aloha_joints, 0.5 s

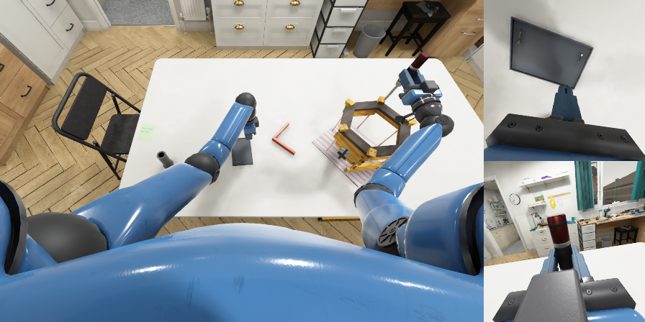R joints 46 30 75 77 -48 -70, 670 -591 340, 100 1 2, 1 -100 0, 30. L joints -24 38 50 5 -86 -53, 595 -32 51, -1 -8 -100, 97 23 -3, 2. Torso joints 681. Base. Head 0 64. Camera 90 1 826, 44 0 -90, 0 -100 0
[-0.417, 0.656, 0.881, 0.083, -1.510, -0.928, 0.02, 0.798, 0.520, 1.314, 1.349, -0.835, -1.228, 0.31, 0.681, 0.000, 0.000, 0.000, 0.001, 1.119]

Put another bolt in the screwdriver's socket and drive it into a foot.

[-0.407, 0.602, 1.018, 0.389, -1.471, -0.414, 0.00, 0.798, 0.524, 1.292, 1.359, -0.833, -1.245, 0.00, 0.681, 0.000, 0.000, 0.000, 0.004, 1.119]
